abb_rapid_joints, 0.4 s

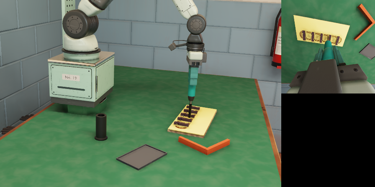R joints 3 37 3 107 -3 36 -11, 475 -37 186, 1 0 -100, 22 -97 0, 34. Camera 577 -1385 552, -21 93 -31, 97 24 4
MoveAbsJ [2.8,37.3,2.6,106.7,-2.7,35.6,-11.5], vmax, fine, tool0;
g_MoveTo 34.1;

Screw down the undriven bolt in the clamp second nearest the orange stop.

MoveAbsJ [2.8,37.7,2.6,106.7,-2.7,35.2,-11.5], vmax, fine, tool0;
g_MoveTo 0.3;
